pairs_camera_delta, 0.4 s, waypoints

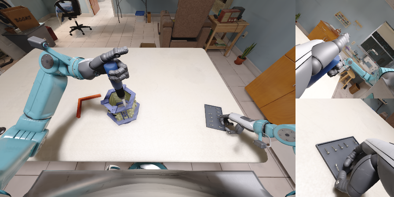R 403 151 526, -15 60 79, -23 -80 56, 4, tips 18 33 107, 18 61 108, 7 44 74. L -69 -40 250, 63 65 -43, -78 50 -39, 0, tips 67 -94 79, 21 -45 80, 5 -41 78. Base. Head 0 55. Camera 526, 0 -57 -82

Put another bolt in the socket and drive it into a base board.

R: position x=+0 y=+0 z=+0 index index_x=+0 index_y=+0 index_z=+0 middle middle_x=+0 middle_y=+0 middle_z=+0 | L: position x=+0 y=+2 z=+6 rotation rx=-1.4 ry=+0.4 rz=-0.1 thumb thumb_x=-2 thumb_y=-1 thumb_z=+0 index index_x=+0 index_y=+0 index_z=-5 middle middle_x=+0 middle_y=-1 middle_z=-6
